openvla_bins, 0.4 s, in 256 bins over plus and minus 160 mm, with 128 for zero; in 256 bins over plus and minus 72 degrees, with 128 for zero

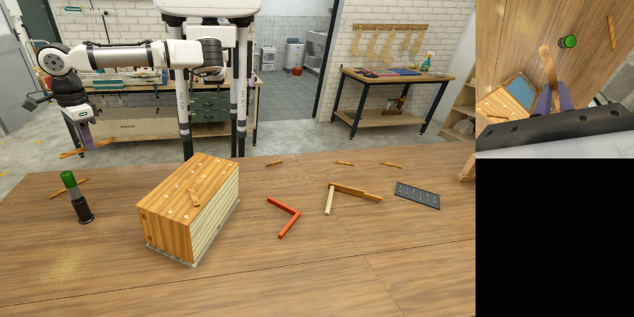R -421 -40 672, -2 84 54, -73 -38 57, 15. Base. Camera 1380, 2 -84 -54

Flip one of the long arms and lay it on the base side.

166 143 116 130 66 88 23 128 128 128
